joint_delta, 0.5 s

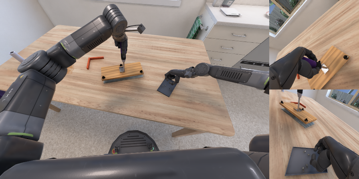R joints 96 66 -119 98 115 -25 -12, 482 -270 34, -13 28 -95, 87 48 2, 2, tips 17 35 106, 18 59 107, 6 43 74, -10 40 66, -22 39 60. L joints 88 15 -70 80 52 -89 52, 596 29 204, -8 6 -100, -99 9 8, 22, tips 17 -27 124, 23 -63 124, 7 -66 124, -10 -40 63, -21 -40 54. Torso joints 243. Base. Head -3 53. Camera 108 -7 556, 53 -3 -85, -6 -100 0

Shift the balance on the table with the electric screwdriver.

R499499500499500501500499t500500500i500500500m500500500r500500499l500500500 L449481575502435461464485t500477493i499506498m500510497r500500495l500498497 B500500500
